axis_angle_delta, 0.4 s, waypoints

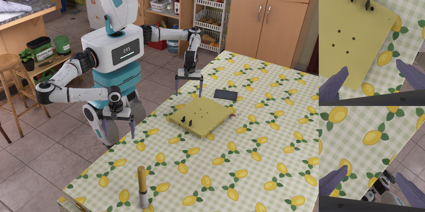R 378 -290 105, 0 0 -100, -82 -58 0, 128. L 420 225 107, 0 0 -100, -82 -57 0, 128. Base. Camera 1305 -971 1153, -54 58 -61, 74 68 -2

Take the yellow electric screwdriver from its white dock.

right position: 3.1 4.7 0.1; rotation: -0.04 0.04 1.00 6.9
left position: -3.3 4.9 0.1; rotation: 0.02 -0.03 1.00 7.0
base: 2.5 0.1 3.9
